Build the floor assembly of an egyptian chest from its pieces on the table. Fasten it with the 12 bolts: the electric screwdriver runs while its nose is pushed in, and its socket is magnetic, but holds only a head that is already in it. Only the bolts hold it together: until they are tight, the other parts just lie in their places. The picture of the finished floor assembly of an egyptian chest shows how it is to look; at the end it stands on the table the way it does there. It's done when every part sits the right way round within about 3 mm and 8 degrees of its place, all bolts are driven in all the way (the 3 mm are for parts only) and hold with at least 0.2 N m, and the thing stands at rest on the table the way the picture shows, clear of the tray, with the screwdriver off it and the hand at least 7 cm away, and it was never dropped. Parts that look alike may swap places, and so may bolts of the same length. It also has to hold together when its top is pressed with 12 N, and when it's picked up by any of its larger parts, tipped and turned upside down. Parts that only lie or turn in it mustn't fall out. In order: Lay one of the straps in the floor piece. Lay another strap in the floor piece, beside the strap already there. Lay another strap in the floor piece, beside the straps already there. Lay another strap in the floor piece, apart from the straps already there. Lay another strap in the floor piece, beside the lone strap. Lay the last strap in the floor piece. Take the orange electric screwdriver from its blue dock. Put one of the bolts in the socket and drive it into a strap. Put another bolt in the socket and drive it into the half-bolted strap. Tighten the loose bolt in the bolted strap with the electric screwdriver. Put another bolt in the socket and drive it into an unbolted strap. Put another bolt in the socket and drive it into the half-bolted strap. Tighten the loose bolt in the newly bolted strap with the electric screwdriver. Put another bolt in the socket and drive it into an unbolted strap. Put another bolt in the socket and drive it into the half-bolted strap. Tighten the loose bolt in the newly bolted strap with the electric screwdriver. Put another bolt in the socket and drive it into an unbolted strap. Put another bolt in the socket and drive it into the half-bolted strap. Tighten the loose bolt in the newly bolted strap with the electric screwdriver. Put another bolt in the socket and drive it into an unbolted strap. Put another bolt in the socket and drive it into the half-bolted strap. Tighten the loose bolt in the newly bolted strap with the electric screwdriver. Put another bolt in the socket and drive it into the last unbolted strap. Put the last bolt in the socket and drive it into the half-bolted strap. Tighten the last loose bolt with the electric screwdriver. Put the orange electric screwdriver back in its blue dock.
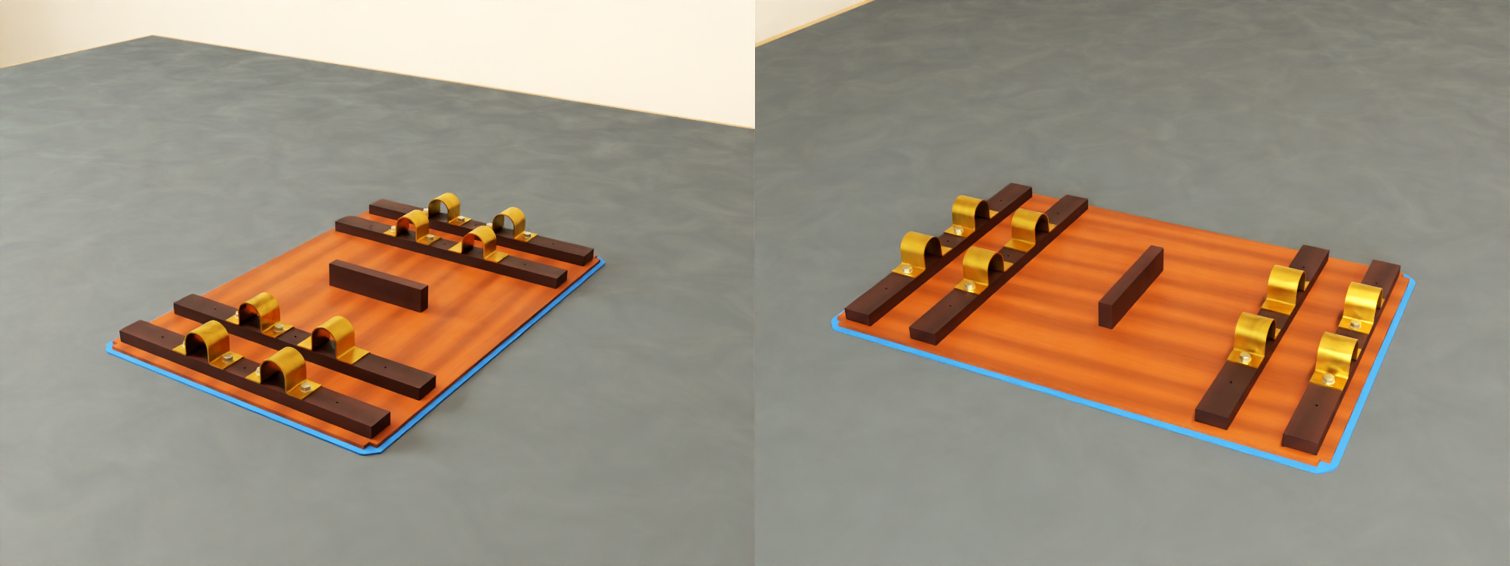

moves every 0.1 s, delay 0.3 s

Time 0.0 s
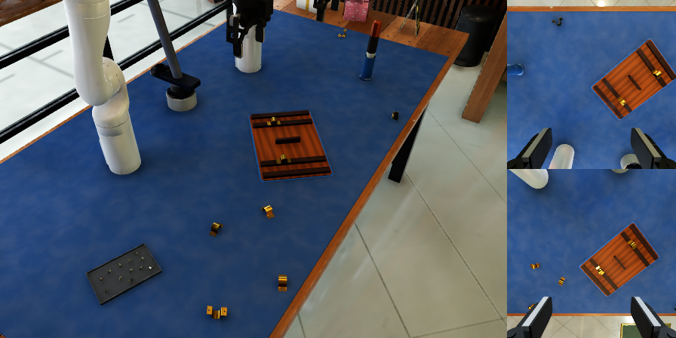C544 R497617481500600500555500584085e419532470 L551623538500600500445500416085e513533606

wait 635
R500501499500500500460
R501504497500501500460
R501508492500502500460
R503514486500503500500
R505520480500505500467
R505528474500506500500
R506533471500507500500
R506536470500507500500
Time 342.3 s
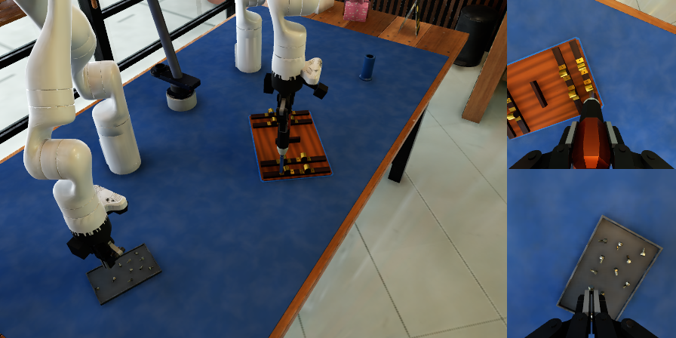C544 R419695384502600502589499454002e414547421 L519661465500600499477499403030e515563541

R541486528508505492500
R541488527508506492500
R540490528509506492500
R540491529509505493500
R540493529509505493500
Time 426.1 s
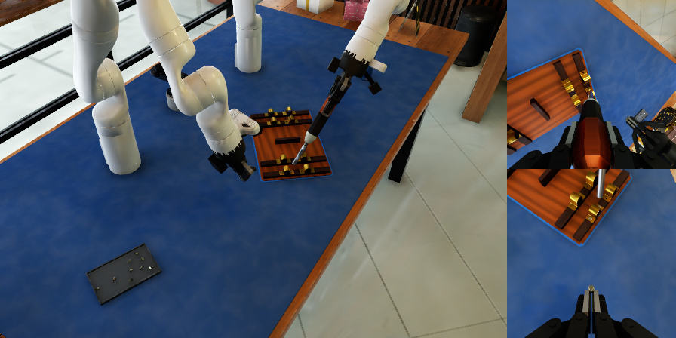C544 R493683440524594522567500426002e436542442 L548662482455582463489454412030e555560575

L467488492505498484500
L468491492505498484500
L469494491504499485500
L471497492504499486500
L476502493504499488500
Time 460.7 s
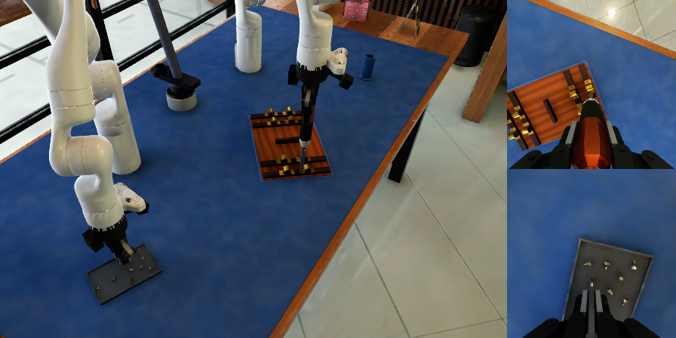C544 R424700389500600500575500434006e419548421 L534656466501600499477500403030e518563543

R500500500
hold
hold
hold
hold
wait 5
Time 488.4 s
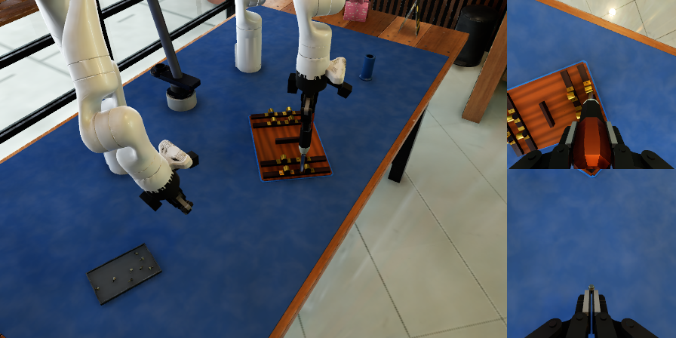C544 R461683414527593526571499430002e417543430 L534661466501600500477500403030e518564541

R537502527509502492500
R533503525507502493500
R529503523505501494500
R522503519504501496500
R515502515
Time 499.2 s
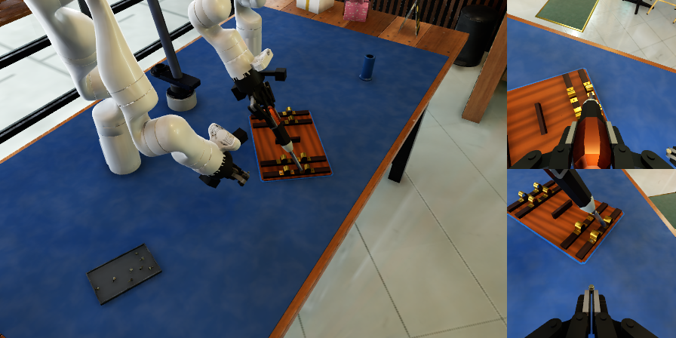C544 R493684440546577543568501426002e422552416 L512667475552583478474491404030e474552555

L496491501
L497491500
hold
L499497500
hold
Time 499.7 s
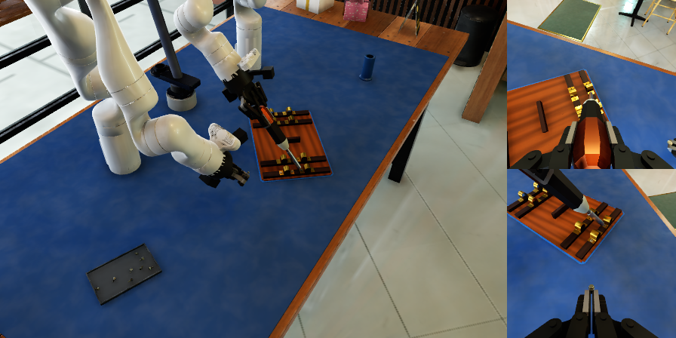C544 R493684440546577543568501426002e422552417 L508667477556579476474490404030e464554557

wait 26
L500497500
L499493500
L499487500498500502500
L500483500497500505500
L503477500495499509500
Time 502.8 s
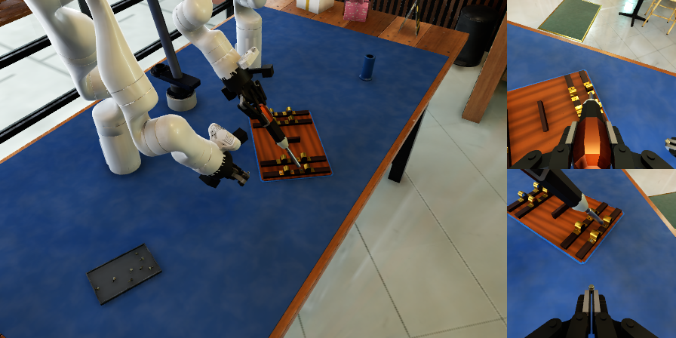C544 R493684440546577543568501426002e422552417 L508666477557579476474490404030e464553557

L504474500493498514500
L505472500491498518500
L508474500491498520500
L509478499491497521500
L509482498492497520500
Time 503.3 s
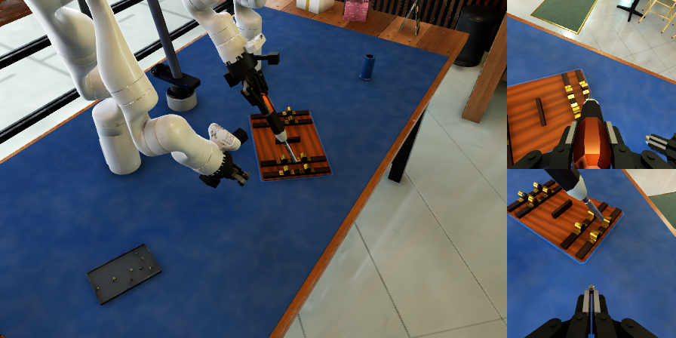C544 R493684440546577543568501426002e422552417 L509656477546584471477480405030e474546565

L508486498493497519500
L508488498494498518500
L508491497495498517500
L508493496496498517500
L508495495496498518500
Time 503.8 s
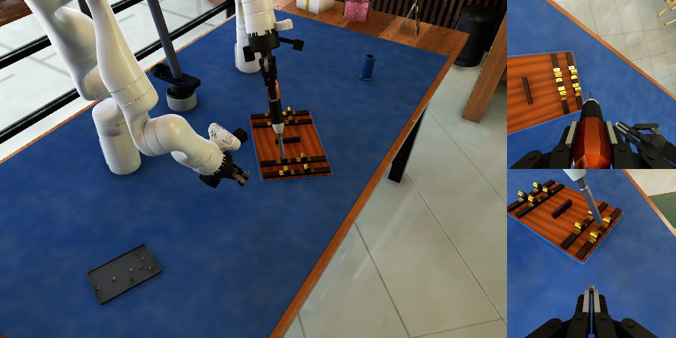C544 R493684440546578543568501426002e422552417 L513646476517590459492460409030e494537578

L510497495497497518500e526504497
L510500494497497519500
L509501492497498521500
L509506490498498523500
L508508488499498524500
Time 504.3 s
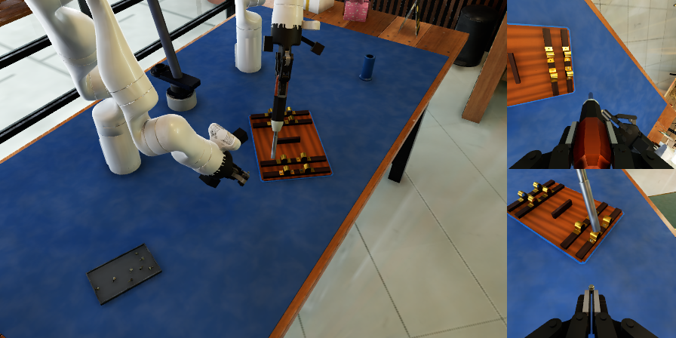C544 R493684440546578543568501426002e422552417 L517644475490588453510454412030e508537580

L506511487499499522500
L505512488499499519500
L502512490500499515500
L500510492500499510500e518515487
L499506495
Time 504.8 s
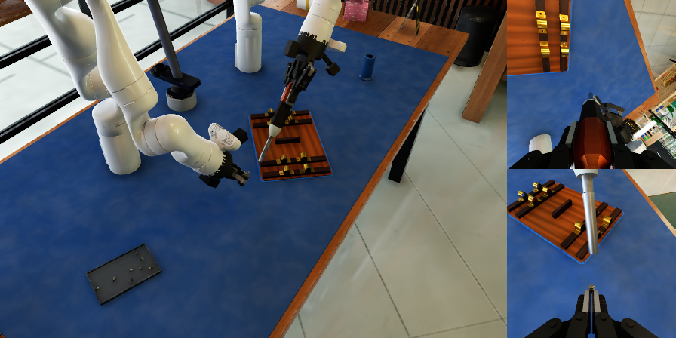C544 R493684440546578543568501426002e422552417 L522647470460577450530459414030e528545573

L499504498
L499501500
L499501500500500501500
L500499500
hold
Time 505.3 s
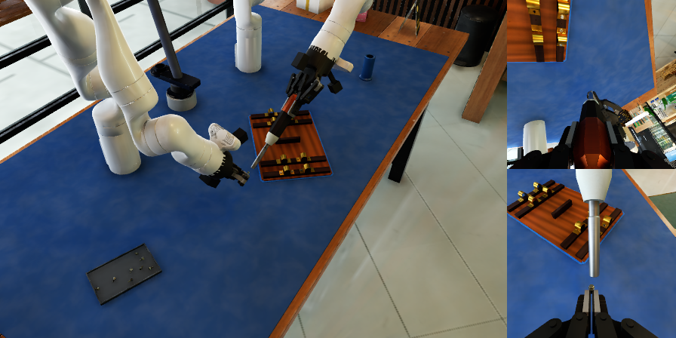C544 R493684440546577543568501426002e422552417 L522651466450570449537464414030e537552567

hold
hold
hold
hold
hold
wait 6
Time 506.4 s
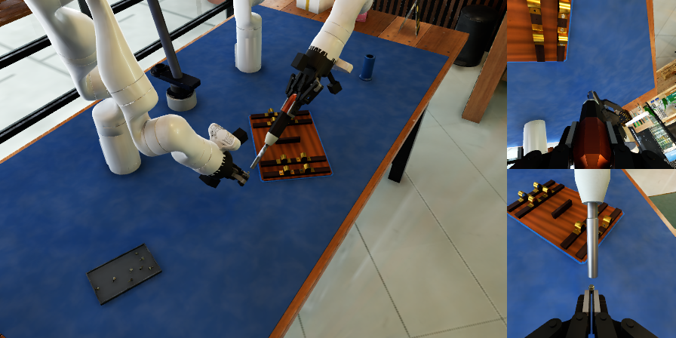C544 R493684440546577543568501426002e422552417 L522652466449570450537465414030e537552567

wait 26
L499500499
L497501498
L496502498
R500499500 L496503498
L498504498
L497504498
L498502499499500501500
hold
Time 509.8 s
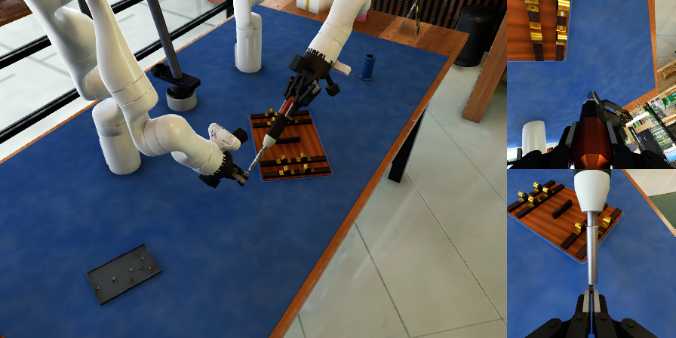C544 R493684440546577543568501426002e422552417 L520653465449570450537465414030e537552566

L499500499
L498499498500500500500
L496497497501500499500
L495496496502500498500
L492492493504500495500
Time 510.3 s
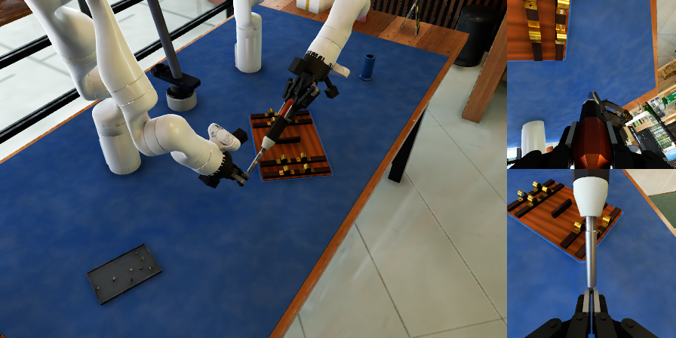C544 R493684440546578543568501426002e422551417 L520654465449569449537465414030e537553566

L489489490506500492500
L486487489507500491500
L488489489508499492500
L492494493509492500500
L496499497509483507500
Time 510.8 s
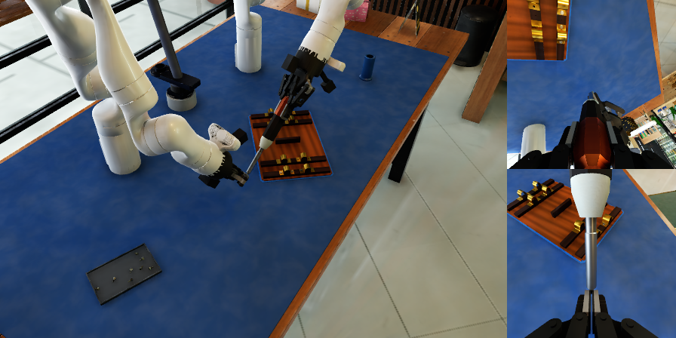C544 R493684440546578543567501426002e422551417 L516650462456578456534469411030e530551563

L499501500509479511500
L499498499510479510500
L498499499511479510500
L499499499510478511500
L499500499510478511500e491501495
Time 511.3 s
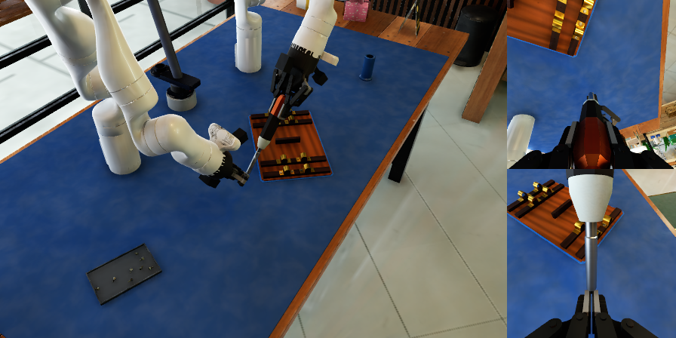C544 R493684440546578543568501426002e422551417 L514648460461583461555488417030e521550559

L498499499510479510500
L498499499511479510500
L499499499511478510500
L499500499510478511500
L499500499510479510500
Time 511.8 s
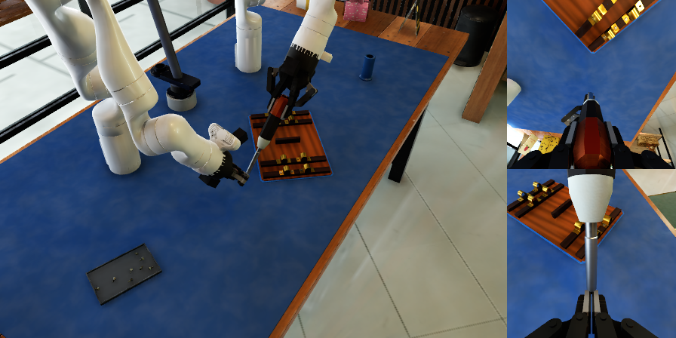C544 R493684440546578543568501426002e422551417 L514647460460584463582515445030e517551557

L499500499510479510500
L499499499510480510500
L499500499506487506500
L499499499502495502500
hold
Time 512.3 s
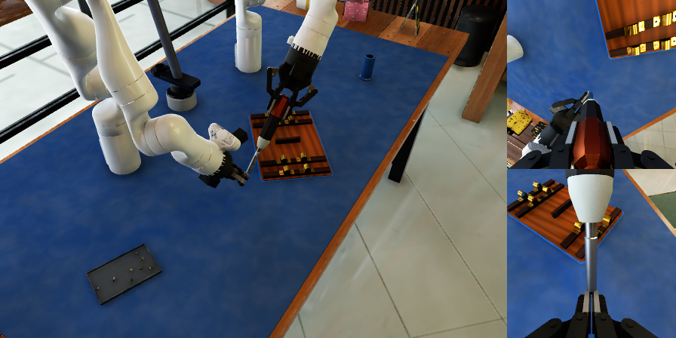C544 R493684440546578543568501426002e422551417 L514648460459584463591538485030e515552555

hold
hold
L499500500
hold
hold
hold
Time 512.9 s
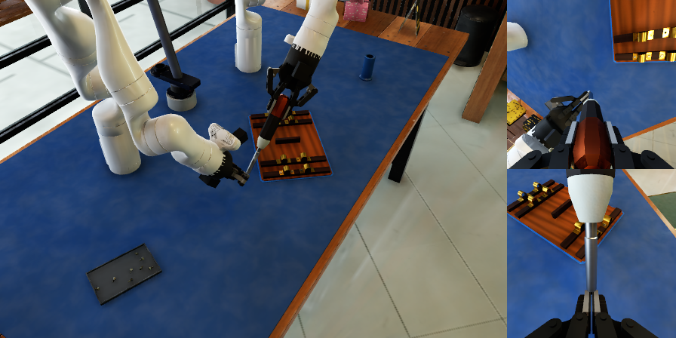C544 R493684440546578543568501426002e422551417 L514647460459584464591542494030e514552554

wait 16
R500500500500500500514
R500500500500500500510
hold
hold
hold
hold
hold
hold
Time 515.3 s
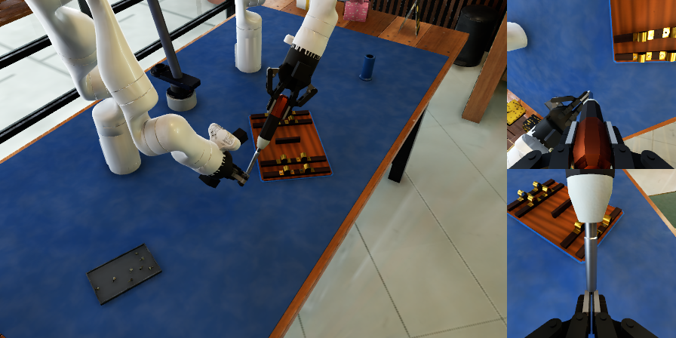C544 R493684440546578543568501426002e422551417 L514648460459584464591542494030e514552555

hold
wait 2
L501498500
L501497500
L502496501
L503494502
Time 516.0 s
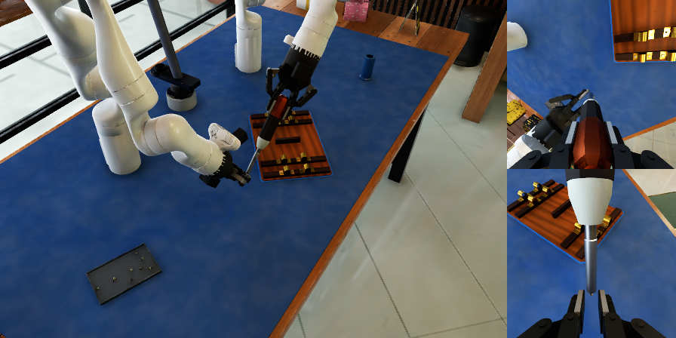C544 R493684440546578543568501426016e422551417 L514648460459584463591542494030e514552555

R499499499 L505492504499502499500
R497497498 L507490505499505497500
R493495493499499500500 L510488505498510493500
R488494489498498501493 L512488505497516490500
R481494482495497502500 L514490504495521487500
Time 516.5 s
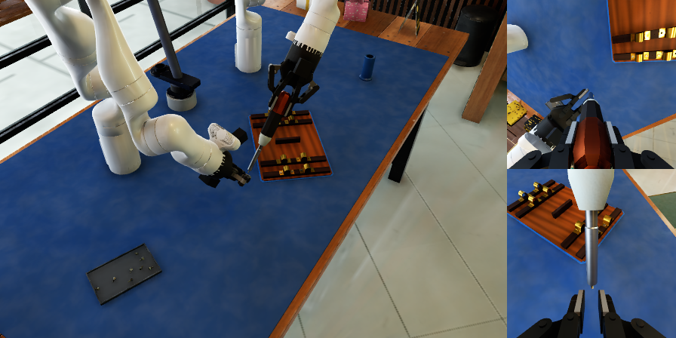C544 R493684440546578543568501426016e422551417 L515645461460584464591540492030e514551556

R474495478493496503500 L516493504495525484500
R467498472492495503500 L516496503496528483500
R463501469491493504500e494492513 L515497503496530484500
R461504466489492505500 L515500502497530485500
R462505466489491506500 L516501502498529486500
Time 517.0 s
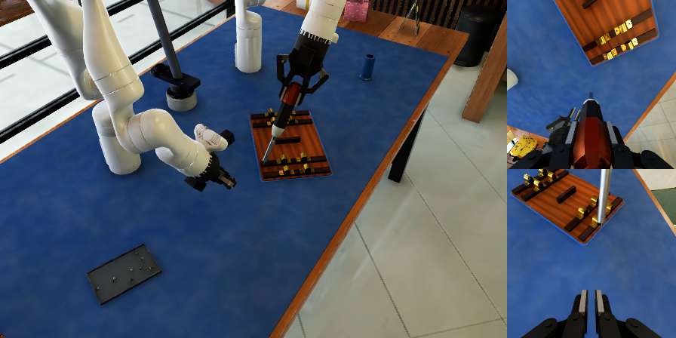C544 R483681431542582539571497430008e418547422 L522640463469591471589517457030e515551556

R460506465490492506500 L515503503499528487500e498507490
R460506465490491506500 L514503503499527487500
R460507465490491507500 L513504502500527488500
R460509466490491507500 L513506502502528489500
R460510467490491507500 L513509502503528490500
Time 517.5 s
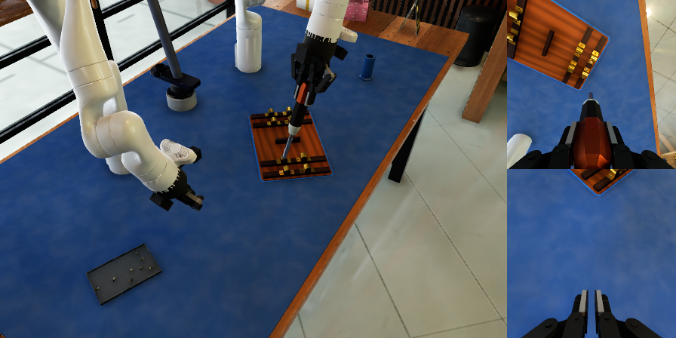C544 R463683413530591528581491442008e414544426 L531641465481597482555495417030e516554552

R459511468491491507500 L513507501503527490500
R461512467491491508500 L512510502503526491500
R461513467491491508500 L510513502503524492500
R463514469491491508500 L508515502503520494500
R462514469492492507500 L506514500503515496500
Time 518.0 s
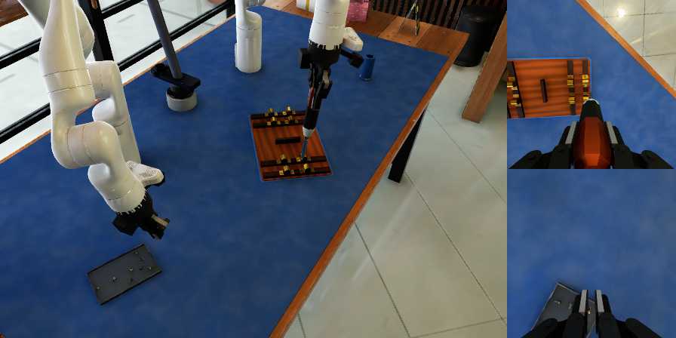C544 R441688395516598515590492458008e411545425 L538645466494600492506493400030e516558547

R469514474493493506500e504508488 L505512500502509497500
R474514478494494506500 L503511501501504498500
R484514485496495504500 L501507501
R489513491498497503500 L500504500
R495509496 L501501500500500500500
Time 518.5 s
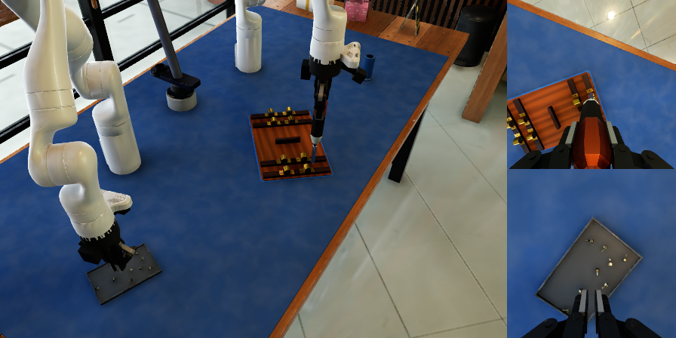C544 R423695379503600503596497472008e410548419 L542653467502600498478498403030e517562543

R500506499
Re498501498
L500499500
hold
R500500500
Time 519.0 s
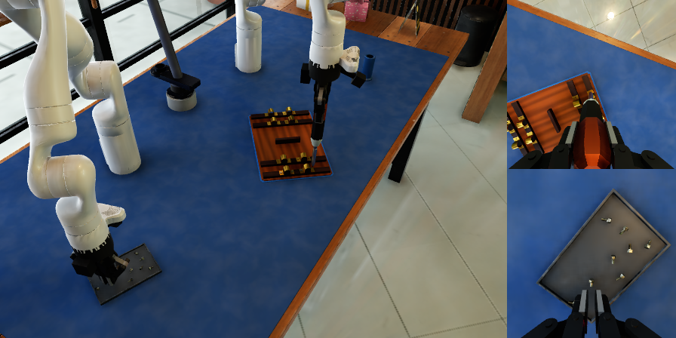C544 R419700376500600500597500476008e412552414 L542655467502600498477499403030e516562543

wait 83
R500501500 L500500500
R500503500 L500501500
R500505501 L501502501
R500507501 L501504501
R500507500 L501505501
